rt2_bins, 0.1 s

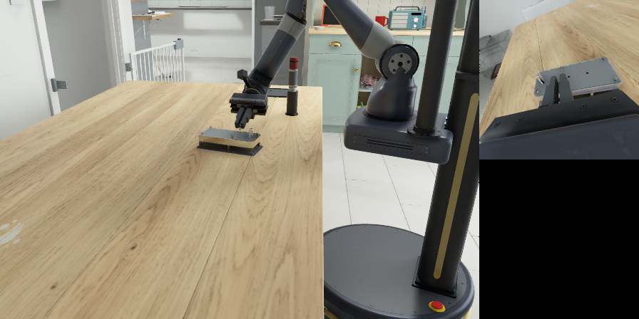R 423 344 67, -17 91 -37, 98 18 0, 6. Base. Camera -123 1369 429, 44 -82 -38, -88 -47 0

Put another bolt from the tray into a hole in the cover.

0 128 128 127 128 128 128 242 128 128 128
